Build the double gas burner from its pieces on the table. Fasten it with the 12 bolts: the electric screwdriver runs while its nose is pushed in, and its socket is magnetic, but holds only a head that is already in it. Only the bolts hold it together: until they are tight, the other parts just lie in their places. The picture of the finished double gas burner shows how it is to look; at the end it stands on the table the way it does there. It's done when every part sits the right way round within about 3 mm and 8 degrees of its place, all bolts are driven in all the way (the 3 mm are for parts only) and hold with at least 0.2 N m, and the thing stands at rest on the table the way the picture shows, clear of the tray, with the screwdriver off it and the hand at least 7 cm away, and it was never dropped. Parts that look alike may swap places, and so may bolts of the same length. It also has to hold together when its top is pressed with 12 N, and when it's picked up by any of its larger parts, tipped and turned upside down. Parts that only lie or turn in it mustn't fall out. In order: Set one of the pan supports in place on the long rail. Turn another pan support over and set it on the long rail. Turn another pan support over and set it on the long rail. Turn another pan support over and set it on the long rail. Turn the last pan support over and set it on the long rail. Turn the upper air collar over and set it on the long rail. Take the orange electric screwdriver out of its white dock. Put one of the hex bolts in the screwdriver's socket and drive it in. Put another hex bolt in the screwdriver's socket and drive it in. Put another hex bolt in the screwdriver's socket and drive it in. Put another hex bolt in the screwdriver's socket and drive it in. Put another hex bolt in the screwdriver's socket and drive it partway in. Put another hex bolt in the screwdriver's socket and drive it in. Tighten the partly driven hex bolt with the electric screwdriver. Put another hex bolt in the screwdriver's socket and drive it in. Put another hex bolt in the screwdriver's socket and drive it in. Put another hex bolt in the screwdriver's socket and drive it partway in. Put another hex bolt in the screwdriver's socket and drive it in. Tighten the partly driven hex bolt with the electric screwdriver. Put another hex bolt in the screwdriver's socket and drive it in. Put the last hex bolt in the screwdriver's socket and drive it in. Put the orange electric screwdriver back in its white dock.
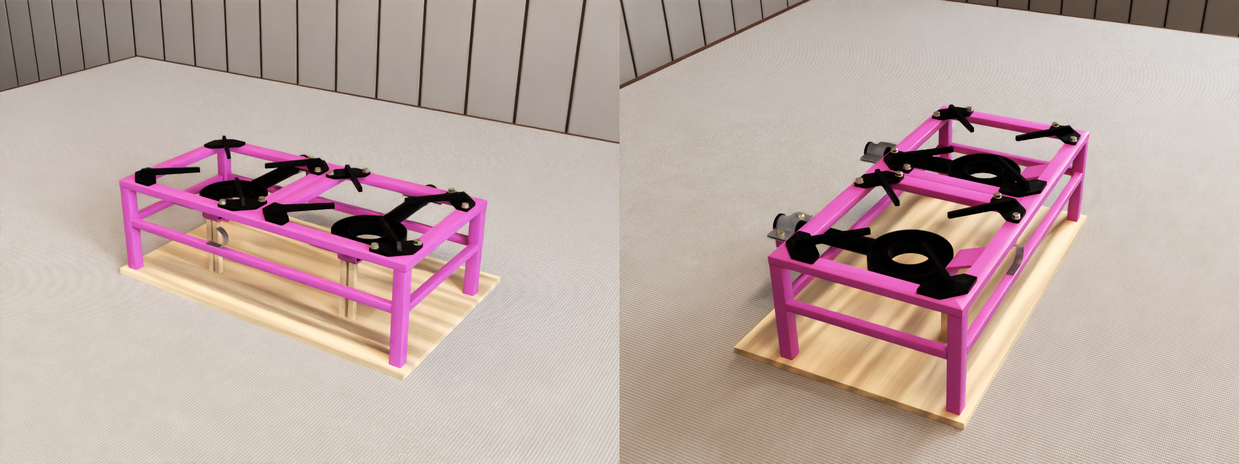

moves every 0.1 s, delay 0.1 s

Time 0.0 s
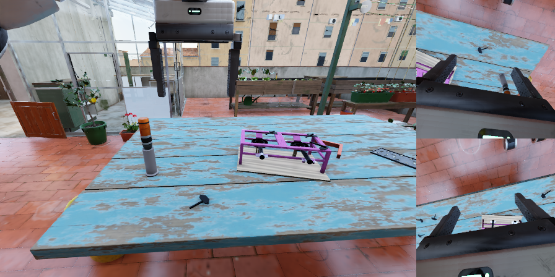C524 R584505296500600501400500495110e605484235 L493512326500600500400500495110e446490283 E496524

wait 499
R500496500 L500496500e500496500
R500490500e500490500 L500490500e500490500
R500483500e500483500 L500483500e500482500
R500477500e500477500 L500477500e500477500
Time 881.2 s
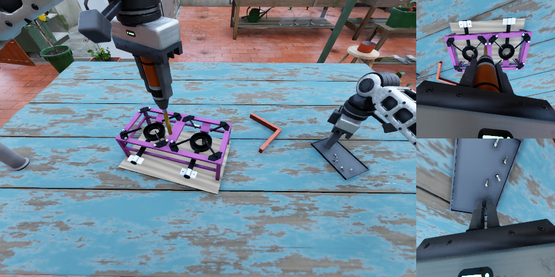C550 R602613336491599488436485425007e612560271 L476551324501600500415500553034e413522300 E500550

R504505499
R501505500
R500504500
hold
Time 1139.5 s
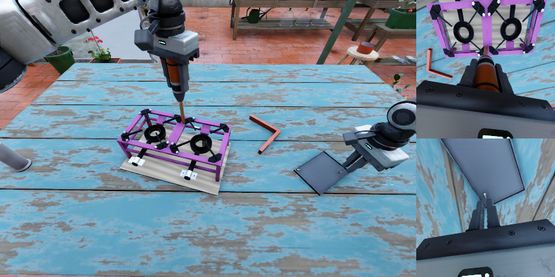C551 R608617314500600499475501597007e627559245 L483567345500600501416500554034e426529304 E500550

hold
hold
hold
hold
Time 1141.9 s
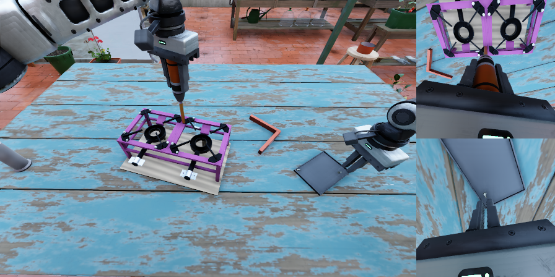C551 R608617314500600499475501597007e627559245 L483567345500600501416500554034e426529304 E500550

L500496500
L501491501
L503488502e505487500
L508487504e510483501
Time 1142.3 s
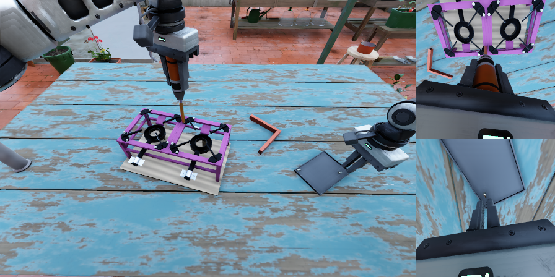C551 R608617314500600499475501597007e627559245 L483565345500600500416500554034e426528304 E500550

L512493506
L515497508
L515501507
L511502505
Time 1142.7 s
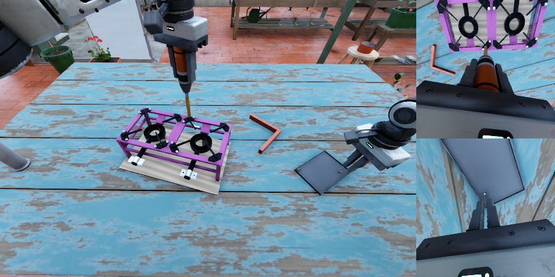C551 R608616314500600499475501597007e627559245 L489562347500600500416500554034e432523305 E500550

R500500500 L505503502
hold
L500500500
hold
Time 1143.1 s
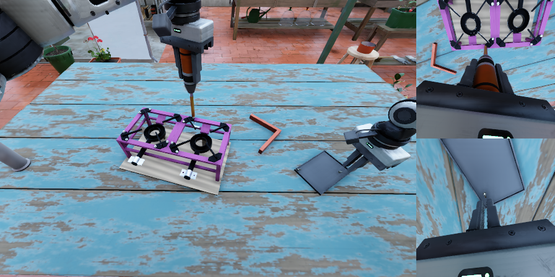C551 R608616314500600499475501597007e627559245 L491563348501600500416500554034e435524305 E500550

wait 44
L500500500
L500503501
L500505502
L500506502
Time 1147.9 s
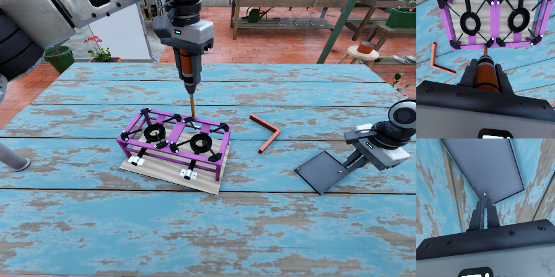C551 R608616314500600499475501597007e627559245 L491564349500600500416500554034e435524305 E500550

L500506501
L500507501
L500506501
hold
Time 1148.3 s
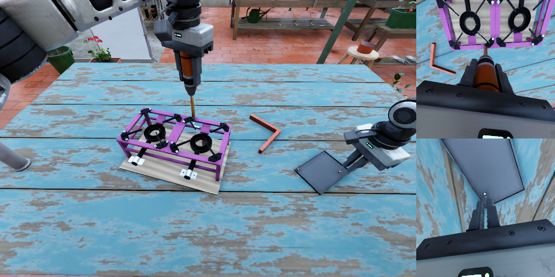C551 R608616314500600500475501597007e627559245 L491566349501600500416501554034e435525306 E500550

L500505501
hold
hold
hold
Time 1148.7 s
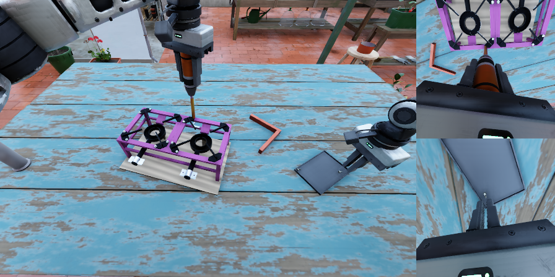C551 R608616314500600500475501597007e627559245 L491566349501600500416501554034e435525306 E500550

L500504500
L500505500
hold
hold
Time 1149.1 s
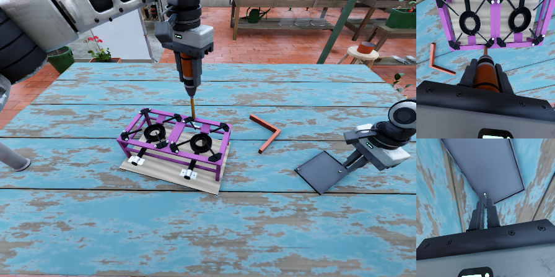C551 R608616314500600499475501597007e627559245 L491566349500600500416500554034e435525306 E500550

hold
hold
hold
L500505501
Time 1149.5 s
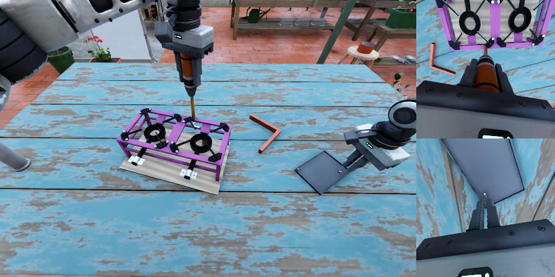C551 R608616314500600500475501597007e627559245 L491566349501600500416500554034e435525306 E500550

hold
hold
hold
hold
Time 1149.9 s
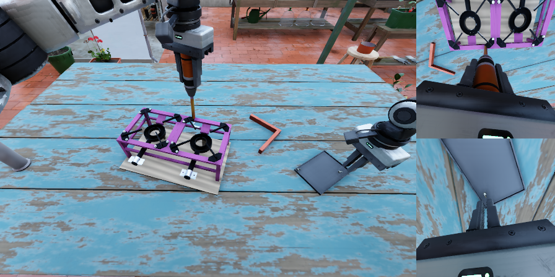C551 R608616314500600500475501597007e627559245 L491566349500600500415500553034e435525306 E500550

hold
hold
hold
hold
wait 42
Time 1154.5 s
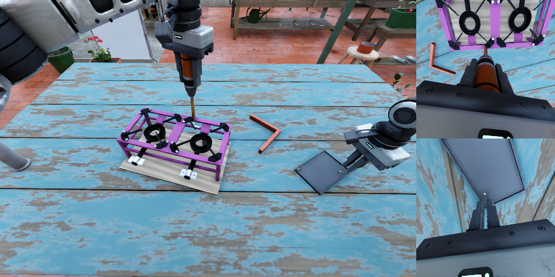C551 R608616314500600500475501597007e627559245 L491566349500600500416500554034e435525306 E500550

hold
hold
hold
hold
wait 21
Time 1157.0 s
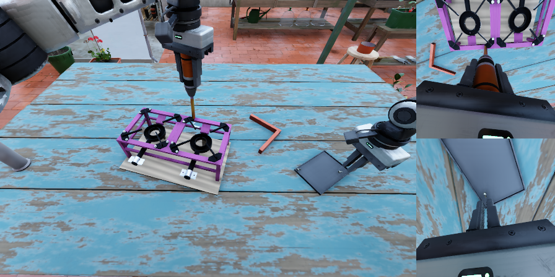C551 R608616314500600500475501597007e627559245 L491566349500600500416500554034e435525306 E500550

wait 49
R500500500500500499504
R499502500498500499500 L500502501
R498504500495499499500 L500500501
R496507500492499498500 L500497501
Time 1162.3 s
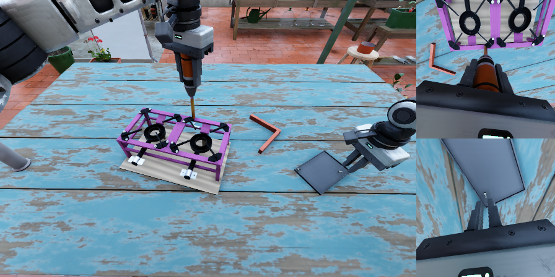C551 R608617314501600498475502597011e627559245 L491566349500600500416500554034e435525306 E500550

R495509500490498497500 L500493500
R496509500491499497500 L501487501
R498508500495499499500 L501481501
R499506500 L501483500
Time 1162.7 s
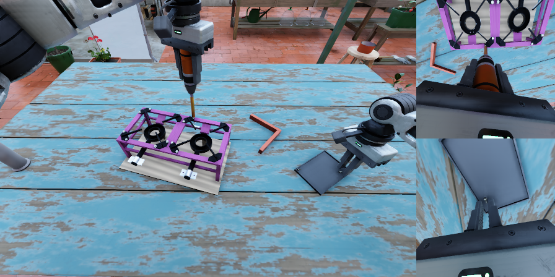C550 R604614314505599486474515595011e621559252 L489558350501600500416500554034e434518306 E500550

R499505499500500500500 L501486501
L500492501
R500501500500500500496
L500499500
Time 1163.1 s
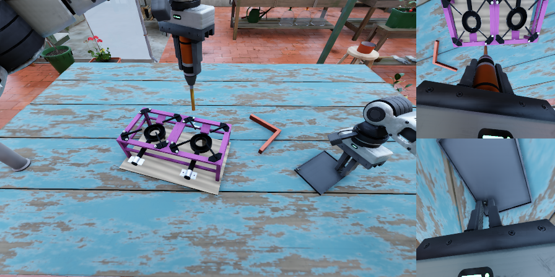C551 R606622314505599484474516595011e622566252 L491558350500600500416500554034e437521305 E500550

hold
hold
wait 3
Re497506499 Le506521504
hold
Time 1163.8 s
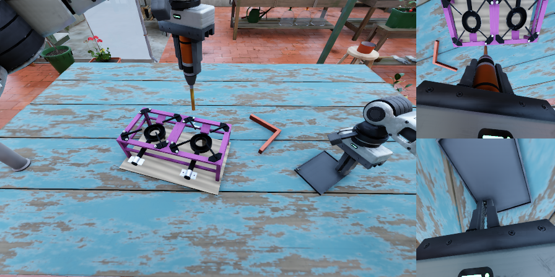C551 R606622314505599484473516595007e622566253 L491558350500600500416500554034e437521305 E500550

hold
hold
hold
R499498501
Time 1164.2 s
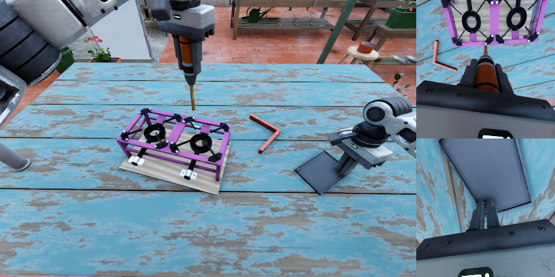C551 R606622314505599484474516595007e621568252 L491558350500600500416500554034e439527306 E500550

R497498503
R495499505
R495501505
R497501503
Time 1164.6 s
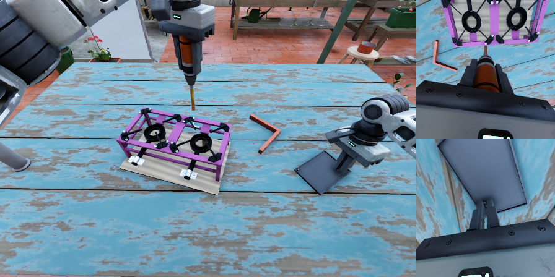C551 R605621315505599484473516595007e621568254 L491558350500600500416500554034e438527306 E500550

R499501501
R500501500500500500507
hold
hold
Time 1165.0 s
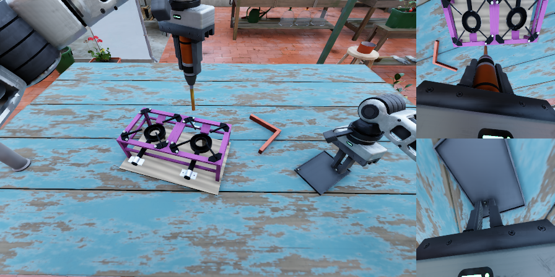C551 R604622316505599484474516595014e620569255 L491558350500600500416500554034e438527306 E500550

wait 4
Re496506499
hold
hold
hold
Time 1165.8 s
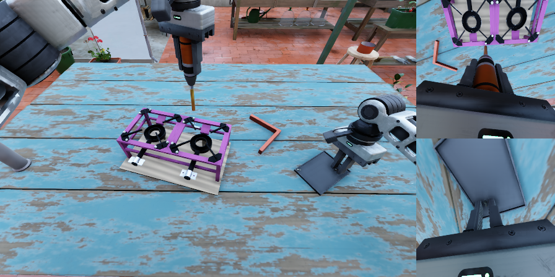C551 R604622316505599484474516595014e619571254 L491558350501600500416500554034e438527306 E500550

R500499500
R500497500
R501494500503500500500
R503491501507500502500
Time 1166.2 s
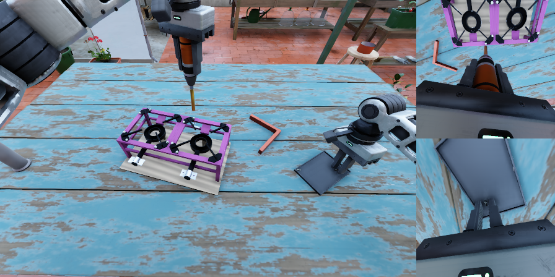C551 R604622316505599485473516595014e619571254 L491558350500600500416500554034e438527306 E500550

R504490501509500503500
R504492501509500503500
R503494501508500502500
hold
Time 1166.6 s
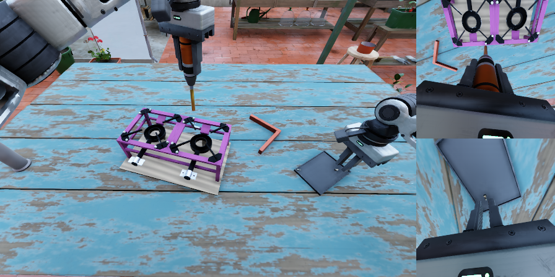C551 R606618316501600497473503596014e623567249 L491558350501600500416500554034e438527306 E500550

hold
hold
hold
Re498505500
hold
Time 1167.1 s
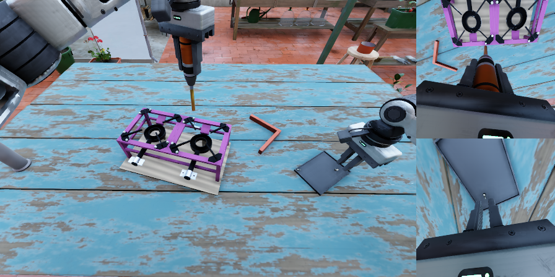C551 R606617316501600499473501596014e624566247 L491558350500600500416500554034e438527306 E500550

hold
hold
hold
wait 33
R500501500500500500495
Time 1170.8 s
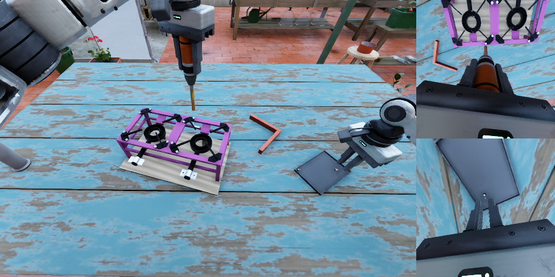C551 R606617316501600499473501596014e623567247 L491558350500600500416500554034e438527306 E500550

R500503500500501500500
R501506500500502500500
R501509500500502500500
R500510500
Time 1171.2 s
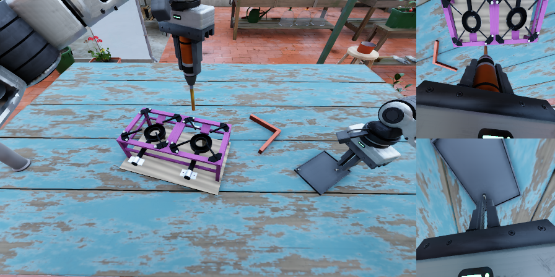C551 R606619316501600499475501597007e623568247 L491558350501600500416500554034e438527306 E500550

R500509500500501500500
R500506500
R500504499
R500503499
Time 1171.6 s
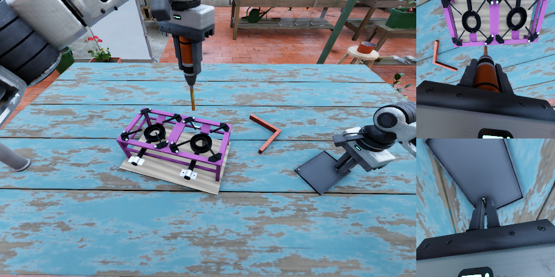C551 R606622316501600499476501597007e622569246 L491558350500600500416500554034e438527306 E500550

hold
R500501500500500500493
hold
hold
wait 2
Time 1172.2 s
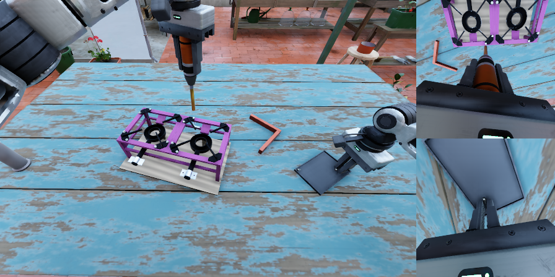C551 R606623316501600500476501597006e622569246 L491558350501600500416500554034e439527306 E500550

hold
hold
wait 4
Re495508499
hold
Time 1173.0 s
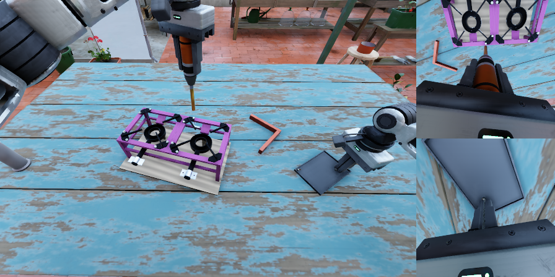C551 R606623316501600499476501597002e622569246 L491558350501600500416500554034e439527306 E500550

hold
hold
hold
hold
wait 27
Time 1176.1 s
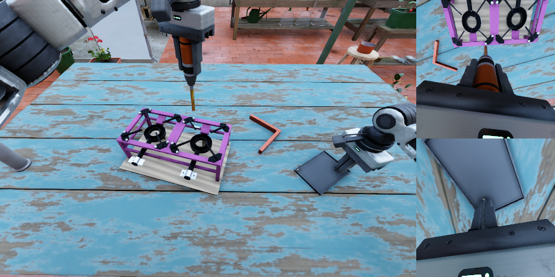C551 R606623316501600499476501597002e621571246 L491558350501600500416500554034e438527306 E500550

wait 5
R500500500 L501499499
R500497500 L505499496500501500500
R497493500499500502500 L510498491500502500500e502494500
R489488500498499506500 L518498485500504500500e504487499
R479487500497499510500 L525497480500505500500e507483498
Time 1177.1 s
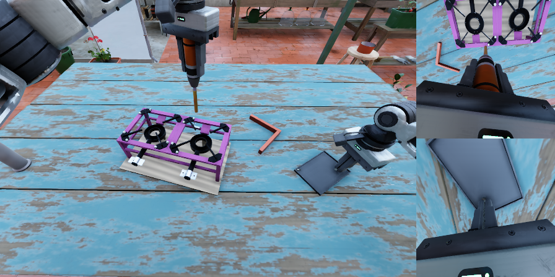C551 R605621316499600498476501597002e621571246 L494558347500600500417500555034e439526306 E500550

R466487500494499516500e493506513 L533498474500507500500e512481498
R454486501492499521500e492503517 L537497470500508500500
R446487501491498525500e492501519 L538498468500508500500
R441488502491498527500e489506518 L538498469500508500500
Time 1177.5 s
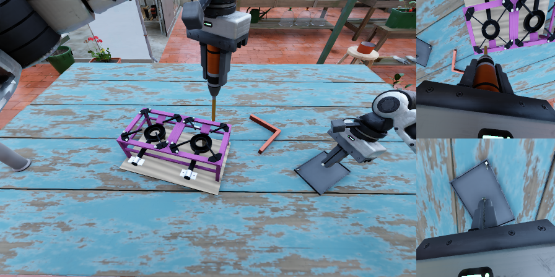C551 R589615317474596489473504596002e619573252 L508558336500600500423500564034e444519306 E500550

R440488502491498528500e487509518 L537498470500507500500
R440488502492498529500e484512517 L534498473500506500500
R441487503492499529500 L527500478500505499500
R442487504491499528500 L519502485500504499500
